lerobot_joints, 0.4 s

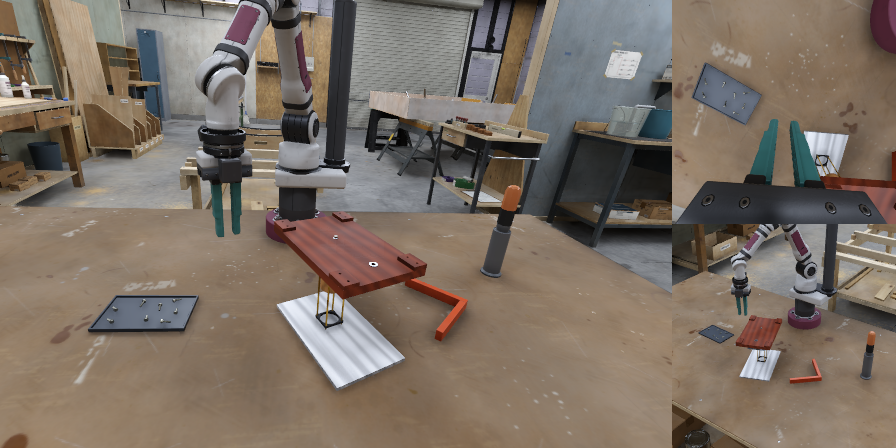R joints 23 20 115 -16 56 -60, 312 -141 146, -4 0 -100, -39 92 1, 17. Camera 910 -54 407, -91 16 -38, 15 99 7
{"j1.pos": 23.4, "j2.pos": 19.7, "j3.pos": 114.5, "j4.pos": -16.5, "j5.pos": 55.8, "j6.pos": -60.4, "grip.pos": 21}

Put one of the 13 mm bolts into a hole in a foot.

{"j1.pos": 34.9, "j2.pos": 32.4, "j3.pos": 109.4, "j4.pos": -8.6, "j5.pos": 42.5, "j6.pos": -62.2, "grip.pos": 10}
